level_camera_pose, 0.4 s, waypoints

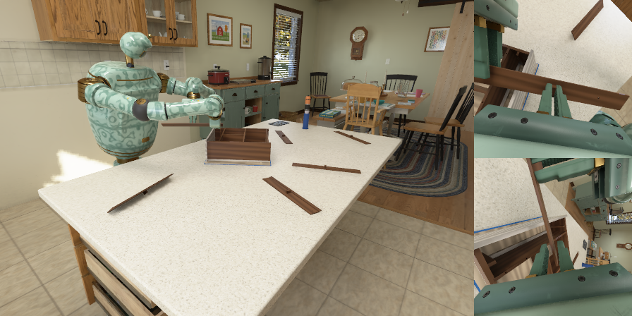R -102 303 1298, -1 57 82, -1 -82 57, 19. L -222 298 1314, 1 82 -57, -100 0 -2, 7. Base. Camera 1240, 0 35 94, 100 0 0
R475576575499557582499418557019 L444575579501582443400500498007 B500500500

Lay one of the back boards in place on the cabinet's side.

R470566559502566575492425566019 L444575579501582443400500498000
